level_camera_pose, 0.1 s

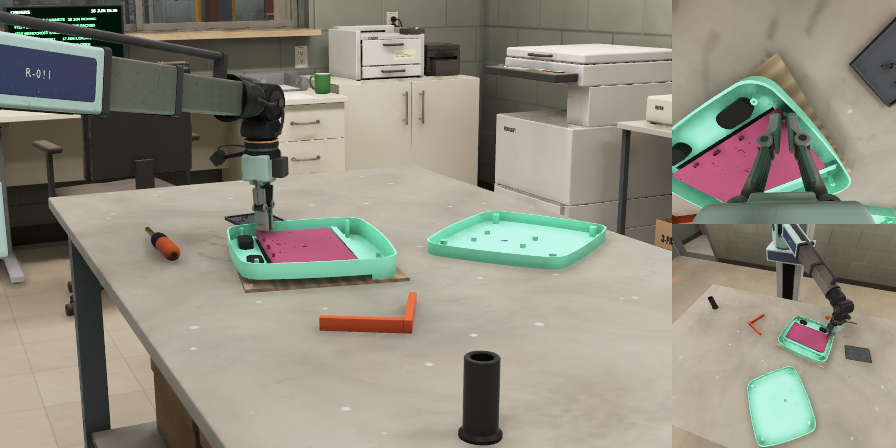R -141 426 1792, 0 100 0, 34 0 94, 8. Base. Camera 473, 0 23 97, 100 1 0
R465607698500600500534500594008 B500500500

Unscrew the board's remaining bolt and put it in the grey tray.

R465607698501600501576499564009
